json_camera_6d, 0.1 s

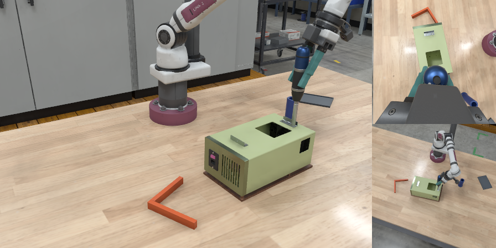R 287 -113 992, -40 88 28, -33 -42 85, 34. Camera 583, 0 -90 -44
{"arm": {"position": [0.287, -0.113, 0.992], "rotation": [-0.856, -0.242, -0.457, -0.334, -0.416, 0.846], "gripper": 0.034}}

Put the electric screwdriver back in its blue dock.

{"arm": {"position": [0.287, -0.110, 0.993], "rotation": [-0.856, -0.241, -0.457, -0.333, -0.418, 0.845], "gripper": 0.000}}
